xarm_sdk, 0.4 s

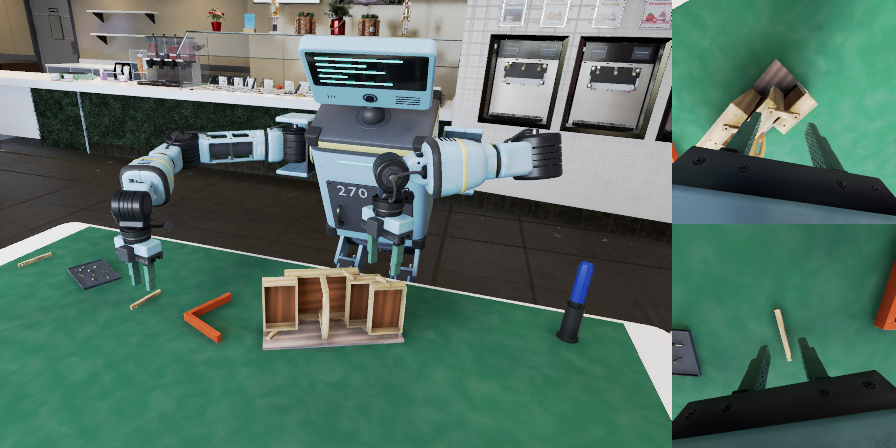R 558 -466 814, 0 0 -100, 16 99 0, 40. L 480 126 942, 0 1 -100, 56 83 1, 61. Base. Camera 1344 276 1386, -89 -27 -38, -30 95 3
right.set_servo_cartesian([558.4, -465.7, 813.6, -179.9, 0.1, 170.6])
right.set_gripper_position(308)
left.set_servo_cartesian([479.8, 125.8, 942.0, 179.6, -0.4, 146.1])
left.set_gripper_position(474)
base.move(0.0, 0.0, 0.0)

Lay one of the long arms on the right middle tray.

right.set_servo_cartesian([558.4, -465.6, 801.5, -179.8, 0.1, 170.6])
right.set_gripper_position(262)
left.set_servo_cartesian([479.8, 125.8, 942.0, 179.6, -0.3, 146.1])
